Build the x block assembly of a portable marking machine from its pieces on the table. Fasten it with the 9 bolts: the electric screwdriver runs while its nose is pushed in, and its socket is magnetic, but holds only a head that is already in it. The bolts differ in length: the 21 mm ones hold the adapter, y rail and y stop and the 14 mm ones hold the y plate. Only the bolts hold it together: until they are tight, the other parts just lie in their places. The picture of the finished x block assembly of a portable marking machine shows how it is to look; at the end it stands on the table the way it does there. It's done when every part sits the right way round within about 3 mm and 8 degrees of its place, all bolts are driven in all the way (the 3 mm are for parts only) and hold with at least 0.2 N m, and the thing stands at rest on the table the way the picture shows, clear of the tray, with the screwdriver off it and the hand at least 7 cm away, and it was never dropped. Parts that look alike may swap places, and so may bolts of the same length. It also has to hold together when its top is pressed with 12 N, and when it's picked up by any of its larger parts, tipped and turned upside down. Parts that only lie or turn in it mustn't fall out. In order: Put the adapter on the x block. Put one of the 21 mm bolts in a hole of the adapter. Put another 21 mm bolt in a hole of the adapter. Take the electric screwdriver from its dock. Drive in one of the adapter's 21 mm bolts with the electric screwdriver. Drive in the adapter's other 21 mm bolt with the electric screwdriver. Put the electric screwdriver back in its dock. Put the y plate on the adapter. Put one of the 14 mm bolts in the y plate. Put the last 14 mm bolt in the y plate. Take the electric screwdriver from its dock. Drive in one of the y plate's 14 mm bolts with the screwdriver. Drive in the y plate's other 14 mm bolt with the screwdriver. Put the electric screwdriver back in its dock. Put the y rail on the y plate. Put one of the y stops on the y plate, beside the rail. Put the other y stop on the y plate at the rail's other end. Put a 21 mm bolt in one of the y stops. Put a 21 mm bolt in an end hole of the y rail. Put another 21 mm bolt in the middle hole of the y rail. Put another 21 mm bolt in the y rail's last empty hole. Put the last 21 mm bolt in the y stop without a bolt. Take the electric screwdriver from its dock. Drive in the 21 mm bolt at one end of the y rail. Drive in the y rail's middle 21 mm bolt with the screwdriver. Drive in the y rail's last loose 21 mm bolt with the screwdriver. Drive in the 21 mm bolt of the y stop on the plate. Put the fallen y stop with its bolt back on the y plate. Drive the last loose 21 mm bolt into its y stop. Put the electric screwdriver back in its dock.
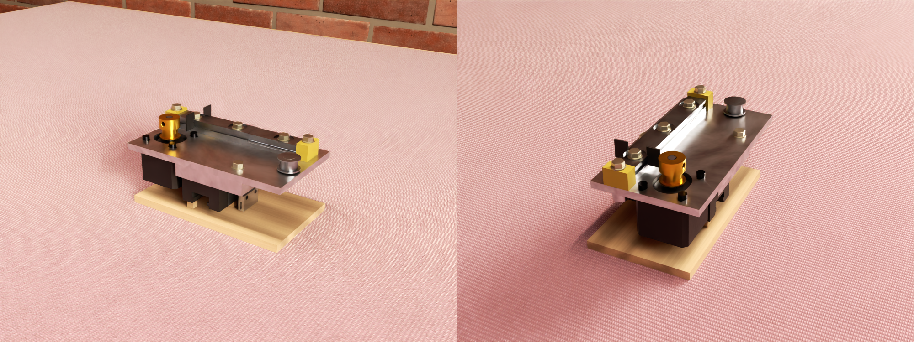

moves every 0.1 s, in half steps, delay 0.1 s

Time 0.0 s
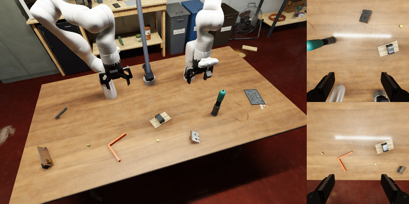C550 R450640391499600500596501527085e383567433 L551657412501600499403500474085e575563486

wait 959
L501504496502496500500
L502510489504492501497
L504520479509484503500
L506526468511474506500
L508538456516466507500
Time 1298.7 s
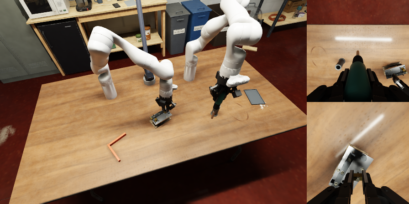C550 R508709407499600500588501452016e441589404 L572656379501600498403501474035e589577457

R510502533500548500500
R510504531500544500500
R509506527500538500500
R506510521500530500500
R503514516500520500500
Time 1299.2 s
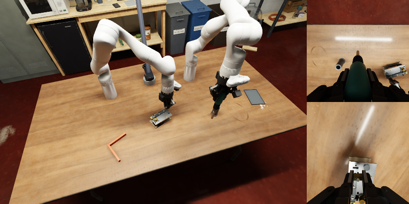C550 R510710415499600500562501421016e446586412 L572656379501600498403501474035e589577457

R502516510500512498500
R501516504
R500514500
R502508500
R500506500
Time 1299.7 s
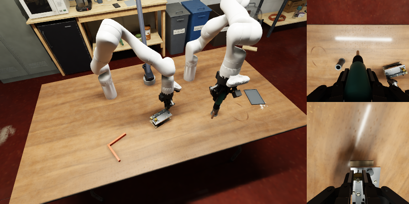C550 R510714416500600500556500417016e448586413 L572656379501600498403501474035e589577457

hold
R500502500
hold
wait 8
R500500500500502502500
hold
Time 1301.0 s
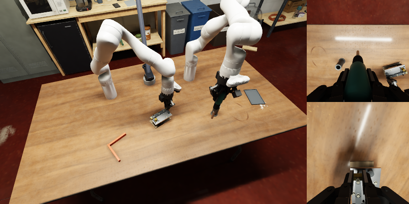C550 R510714416500600500556500417016e449586413 L572656379501600498403501474035e589577457

hold
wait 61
R500500498
R500502498
R500504500
R500504500
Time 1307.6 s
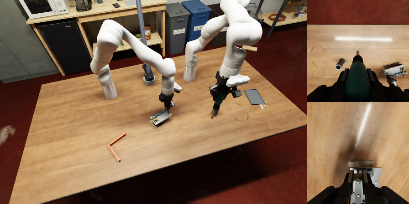C550 R510715416499600500555501417016e449587413 L572656379501600498403501474035e589577457

R502504500
hold
R500502500
R500502500
hold
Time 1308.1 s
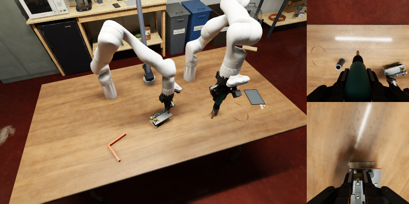C550 R511715416499600500555501417016e450587413 L572656379501600498403501474035e589577457

R500502500
R500504502
hold
R498502500
hold
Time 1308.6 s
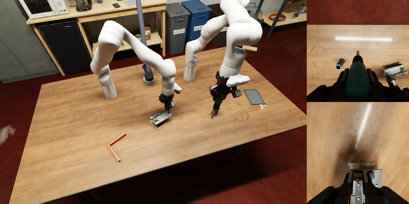C550 R511716416499600500555501417016e450588413 L572656379501600498403501474036e589577457

hold
hold
hold
hold
hold
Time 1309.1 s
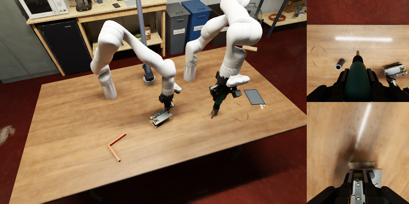C550 R510716416499600500555501417016e450588413 L572656379501600498403501474036e589577457

hold
hold
hold
hold
hold
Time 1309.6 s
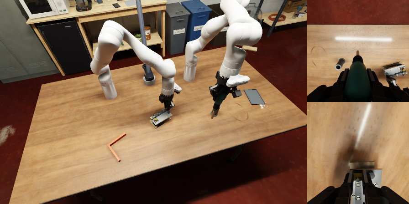C550 R511716416499600500555501417016e450588413 L572656379501600498403501474036e589577457

hold
hold
hold
hold
hold
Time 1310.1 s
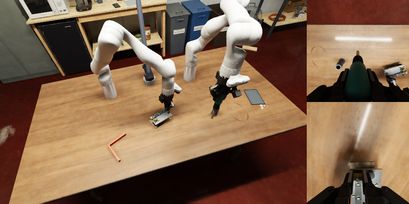C550 R511716416499600500555501417016e450588413 L572656379501600498403501474036e589577457

hold
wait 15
R500502500
hold
R500504502
R500504502
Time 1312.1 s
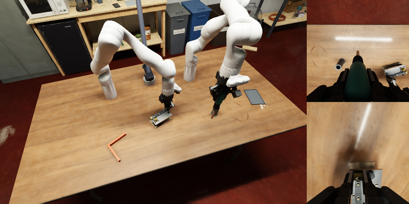C550 R511716416499600500555501417016e450588412 L572656379501600498403501474036e589577457

R500504500
R500504498
R500504500
R500504500
R500504498
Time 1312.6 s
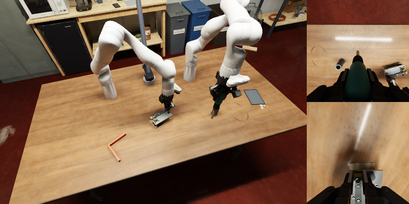C550 R511717416499600500555501417016e451588412 L572656379501600498403501474036e589577457

R502504498
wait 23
R500506498502500500514
R500506498502500500505
hold
hold
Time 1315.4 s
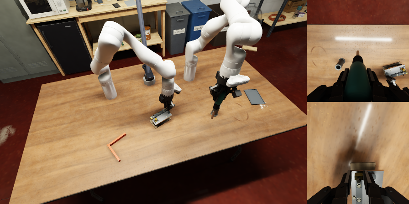C550 R511717416499600500555501417031e451588412 L572656379501600498403501474036e589577457

R498508498500500500500
hold
hold
hold
hold
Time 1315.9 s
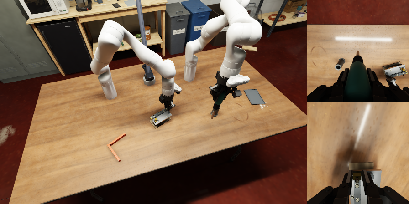C550 R511717416500600500555500417021e450588413 L572656379501600498403501474036e589577457

R496508503
R496506503
R496502501
R498496500
R498488498
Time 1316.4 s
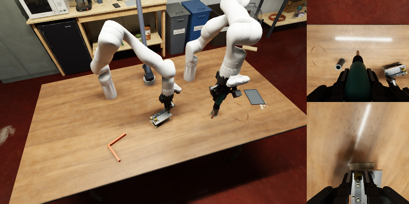C550 R511717416499600500555500417022e450588413 L572656379501600498403501474036e589577457

R500478502
R500470500
R500464500
R502456500
R502458502
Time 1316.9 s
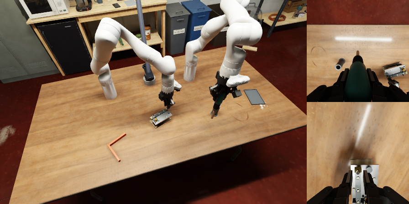C550 R511710416500600500555500416022e447585414 L572656379501600498403501474036e589577457

R500468500
R498482500
hold
hold
hold
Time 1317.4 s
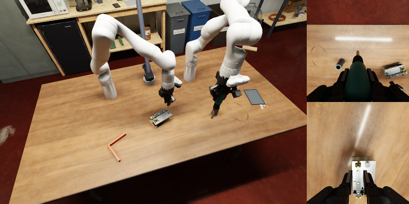C550 R511703416499600500555501416022e444582416 L572656379501600498403501474036e589577457

hold
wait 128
R500500498502498498500
R499500496505496493486
R496500491510494488500
R498502486515492481500
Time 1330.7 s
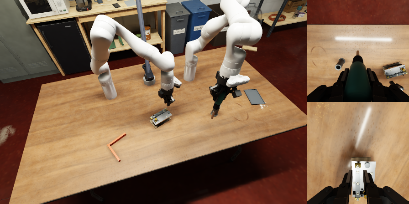C550 R510704416502600503557501418018e443582415 L572656379501600498403501474036e589577457

R494506481520490474500
R490508479525488467500
R489506475530488462500
R489506474532488462500e377584382
R491506471534488461500
